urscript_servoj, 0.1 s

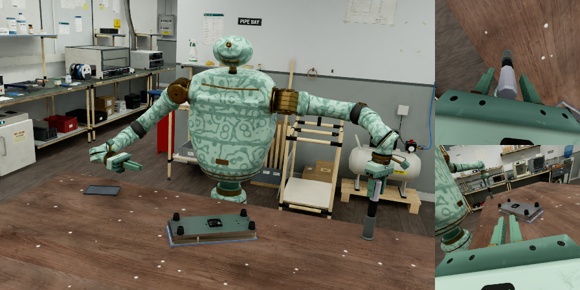R joints -4 46 5 91 164 -101 115, 365 -299 932, 15 99 -7, 99 -15 0, 10. L joints 112 110 -110 98 116 -102 -108, 263 629 950, 0 0 -100, 78 -63 0, 54. Torso joints 337. Base. Camera 1757 454 1515, -92 -27 -29, -30 95 5
servoj([-0.0709, 0.8048, 0.0861, 1.5896, 2.8669, -1.7598, 2.0040]) # right
rq_move(231) # right
servoj([1.9539, 1.9204, -1.9201, 1.7031, 2.0232, -1.7855, -1.8877]) # left
rq_move(129) # left
set_torso([0.337])
set_base([0.000, 0.000, 0.0000])

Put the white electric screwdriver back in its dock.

servoj([-0.0714, 0.8056, 0.0865, 1.5906, 2.8651, -1.7588, 2.0042]) # right
servoj([1.9542, 1.9215, -1.9196, 1.7043, 2.0228, -1.7857, -1.8873]) # left
